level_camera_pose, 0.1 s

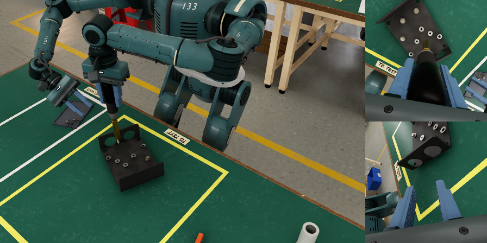R -343 762 951, 75 52 -41, -66 59 -46, 30. L -205 597 784, -1 100 1, -95 -1 32, 36. Base. Camera 867, -1 65 76, 100 1 0
R414690488575552459434559454030 L449649446499600501405499532036 B500500500

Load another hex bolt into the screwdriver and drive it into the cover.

R412691490566566464425563480030 L451655443500600501405499532000
